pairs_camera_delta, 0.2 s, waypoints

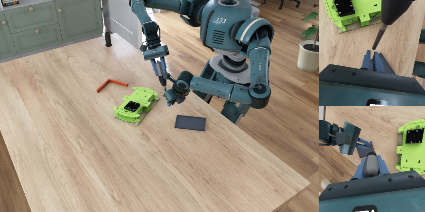R 7 -157 1463, 24 95 21, -90 14 41, 31. L 55 -14 1481, -25 45 86, 83 -36 43, 10. Base. Camera 1017, 0 -79 -61

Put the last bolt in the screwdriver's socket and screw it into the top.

R: position x=-12 y=-8 z=-6 rotation rx=+2.0 ry=+2.0 rz=+1.5 grip=-31 | L: position x=+6 y=-1 z=-11 grip=+1 | base forward=+0 left=+0 turn_left=+0.0
